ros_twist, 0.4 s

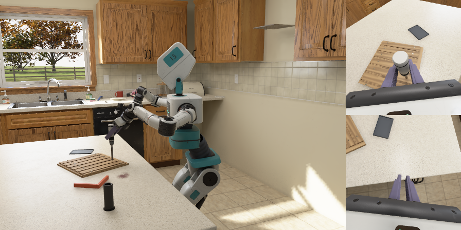R 418 -270 170, 41 0 -91, 0 -100 0, 14. L 525 171 168, 61 -36 -71, -50 -86 0, 32. Base. Camera 361 2025 594, -12 -98 -16, -99 12 -1

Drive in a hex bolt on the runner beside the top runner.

right_twist: {linear: {x: 0.000, y: 0.000, z: 0.000}, angular: {x: 0.00, y: 0.00, z: 0.00}}
right_gripper: {position: 0.014}
left_twist: {linear: {x: -0.002, y: 0.007, z: 0.000}, angular: {x: 0.00, y: 0.00, z: 0.00}}
left_gripper: {position: 0.000}
cmd_vel: {linear: {x: 0.000, y: 0.000}, angular: {z: 0.000}}
